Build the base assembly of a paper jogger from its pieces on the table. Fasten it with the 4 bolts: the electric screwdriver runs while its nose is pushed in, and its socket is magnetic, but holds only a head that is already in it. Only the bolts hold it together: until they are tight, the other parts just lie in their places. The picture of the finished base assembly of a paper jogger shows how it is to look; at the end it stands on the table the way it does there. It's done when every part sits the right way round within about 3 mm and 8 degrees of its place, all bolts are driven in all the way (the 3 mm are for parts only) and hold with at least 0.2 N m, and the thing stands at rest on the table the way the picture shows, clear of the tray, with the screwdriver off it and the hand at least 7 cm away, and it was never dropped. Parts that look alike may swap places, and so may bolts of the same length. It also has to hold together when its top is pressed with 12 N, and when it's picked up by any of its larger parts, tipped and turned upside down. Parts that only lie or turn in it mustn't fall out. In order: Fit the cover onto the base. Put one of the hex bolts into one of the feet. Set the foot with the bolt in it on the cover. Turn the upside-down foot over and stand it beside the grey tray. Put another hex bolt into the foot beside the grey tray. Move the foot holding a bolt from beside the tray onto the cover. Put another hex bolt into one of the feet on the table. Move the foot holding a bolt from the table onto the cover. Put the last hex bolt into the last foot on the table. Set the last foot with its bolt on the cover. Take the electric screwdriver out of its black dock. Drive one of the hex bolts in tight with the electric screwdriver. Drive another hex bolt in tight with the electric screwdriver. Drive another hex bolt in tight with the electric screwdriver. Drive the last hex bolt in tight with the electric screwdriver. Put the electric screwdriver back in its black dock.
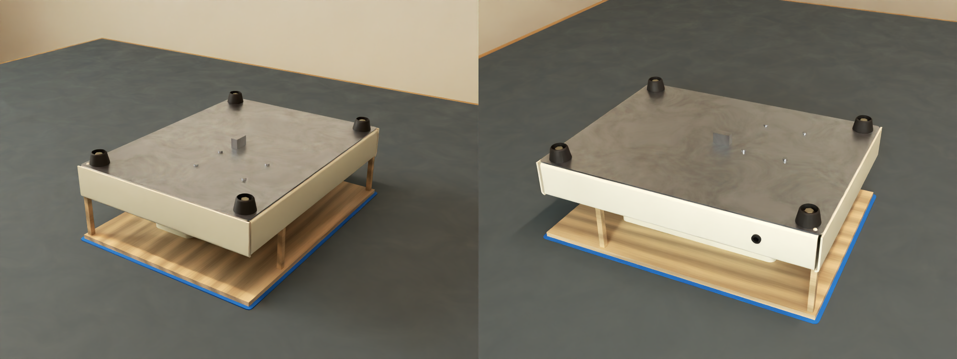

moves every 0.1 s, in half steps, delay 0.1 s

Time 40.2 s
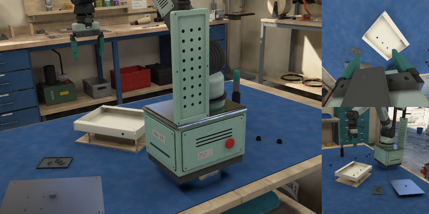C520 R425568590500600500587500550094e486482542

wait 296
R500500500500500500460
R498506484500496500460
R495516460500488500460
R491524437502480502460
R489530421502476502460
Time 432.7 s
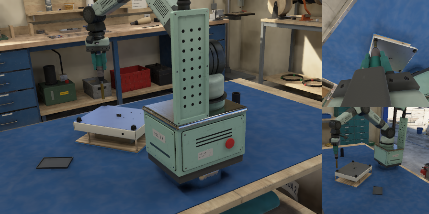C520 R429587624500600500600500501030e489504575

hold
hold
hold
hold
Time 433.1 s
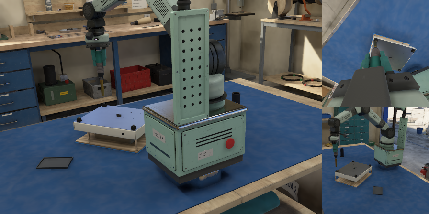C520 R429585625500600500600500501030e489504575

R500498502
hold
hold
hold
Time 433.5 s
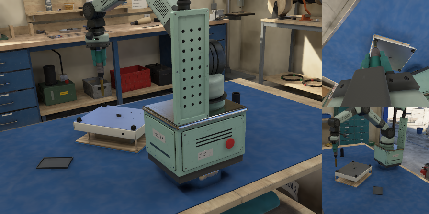C520 R429585626500600500600500501030e489504575

hold
hold
hold
hold
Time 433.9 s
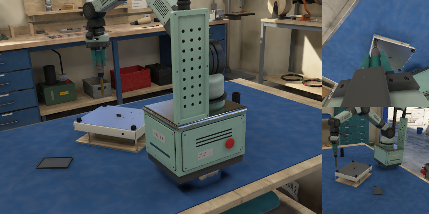C520 R429585626500600500600500501030e489504575

hold
hold
hold
hold
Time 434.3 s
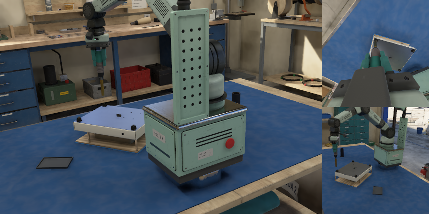C520 R429585626500600500600500501030e489504575

hold
hold
hold
hold
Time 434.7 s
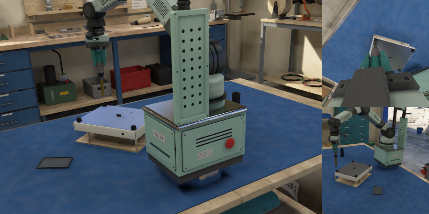C520 R429585626500600500600500501030e489504575

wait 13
R503502504496500503500
R510508511491500507500
R517516518485500510500
R521522523480500515500
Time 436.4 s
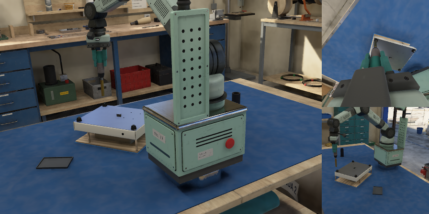C520 R430586627497600497600503501030e490505577

R524528527476500517500
R526530531474500520500
R524528529476500517500
R520524528478500515500
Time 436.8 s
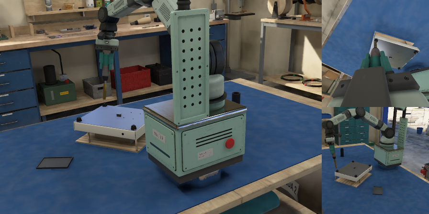C520 R434592632486597481599515500030e496514586

R515518522482500513500
R514514516485500510500
R507510507491500507500
R500506500
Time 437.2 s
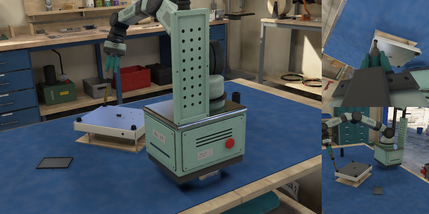C520 R438596637477592468597524497030e500525593

R495502497
R495502495
R497502492
R495502493
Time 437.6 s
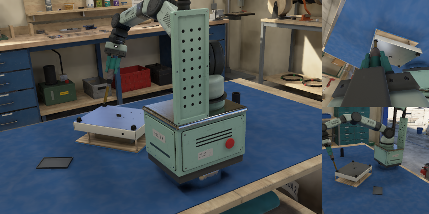C520 R438597637475591466597525497030e500526593

R495504493
R495504491
hold
R497504494
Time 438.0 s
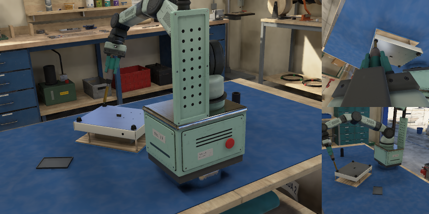C520 R437596636476591467597525497030e500525593

R494502489504500497500
R487498482511500492500
R480494474518500485500
R476494469524500481500e475450465
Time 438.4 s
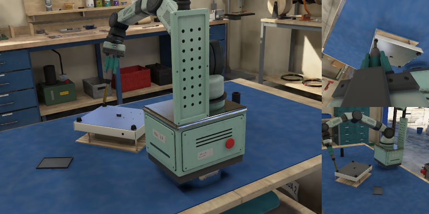C520 R437596635477592469597523497030e500521591

R473496465528500480500
R475498465528500480500
R480498470524500483500
R485502476518500485500
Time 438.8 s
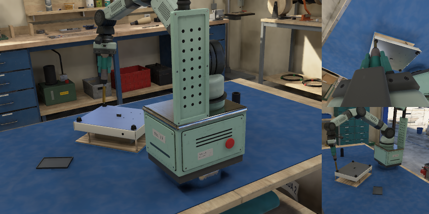C520 R431594628492599490600508501030e493510582

R489504481511500492500
R494506489507500495500
R499508496
R500510498
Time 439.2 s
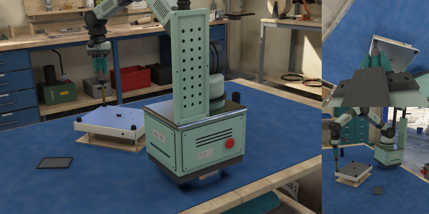C520 R429593624500600501600500501030e488505576

hold
R500510498
R499510496
hold
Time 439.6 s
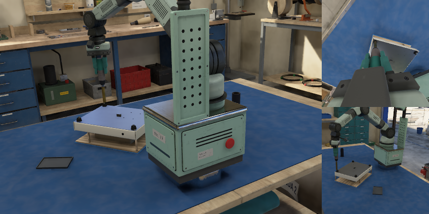C520 R429593625501600501600499501030e488505576

hold
hold
R500508502
hold
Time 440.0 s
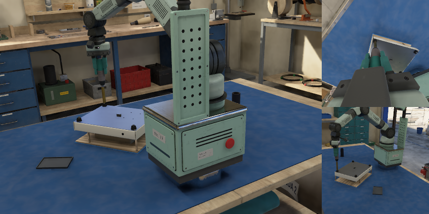C520 R429594624501600500600499501030e488506576

hold
hold
hold
hold
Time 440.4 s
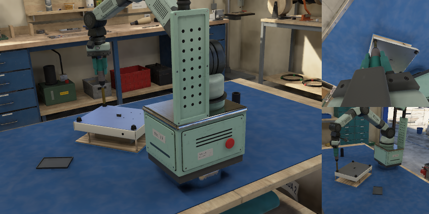C520 R429594624500600500600500501030e488506576

R500508500
hold
R500508502
R500508502
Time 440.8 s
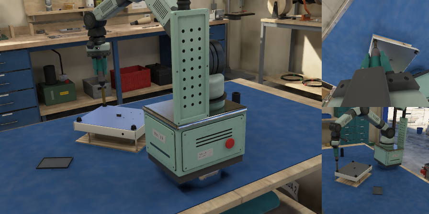C520 R429594624501600500600499501030e488506576

hold
R500508502
hold
R502508502
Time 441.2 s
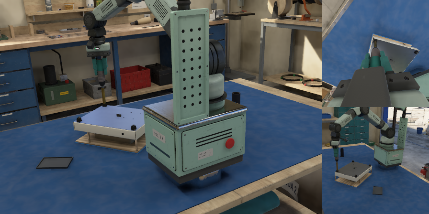C520 R429594624501600500600499501030e488506576

hold
R502508502
R500508502
hold
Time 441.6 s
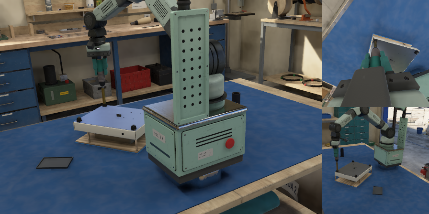C520 R429594624500600500600500501030e488506576

hold
hold
hold
hold
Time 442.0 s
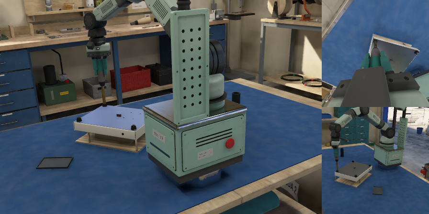C520 R429595624500600500600500501030e488506576

hold
hold
hold
hold
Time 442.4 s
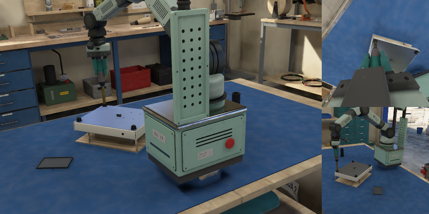C520 R429595624500600500600500501030e488506576

hold
hold
hold
hold
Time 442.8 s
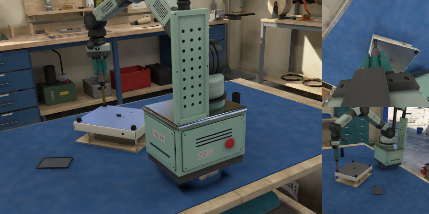C520 R429595624500600500600500501030e488506576

hold
hold
R500508502
hold
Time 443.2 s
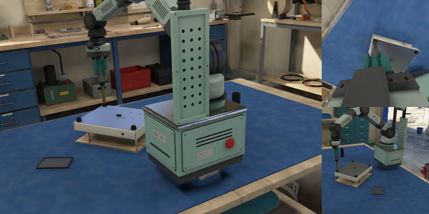C520 R429595624500600500600500501030e488506576

hold
hold
R500508502
hold
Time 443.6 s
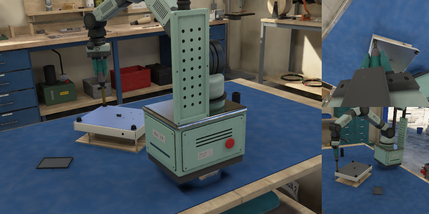C520 R429595624501600500600499501030e488506576

hold
hold
R500508502
hold
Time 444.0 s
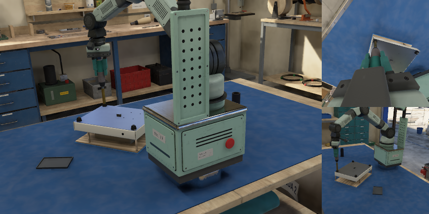C520 R429595624501600500600499501030e488506576

hold
R500508502
hold
R500508502
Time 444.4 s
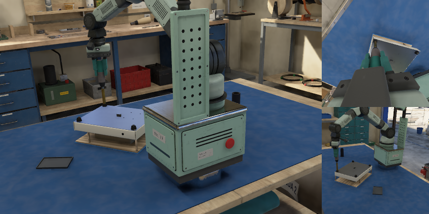C520 R429595624501600500600499501030e488506577

R500508502
R500510502
hold
hold
